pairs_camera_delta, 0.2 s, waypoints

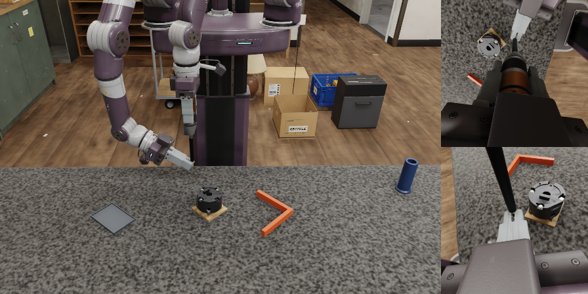R -99 52 1130, 88 48 4, -25 51 -83, 3. L -86 -90 1038, 1 85 53, 12 -53 84, 37. Base. Camera 748, 0 -85 -53

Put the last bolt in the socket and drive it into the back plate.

R: position x=+0 y=-1 z=-1 rotation rx=+0.3 ry=+0.1 rz=-0.2 grip=-3 | L: position x=+0 y=-3 z=-1 rotation rx=-0.1 ry=-0.7 rz=-0.2 grip=-10 | base forward=+0 left=+0 turn_left=+0.0
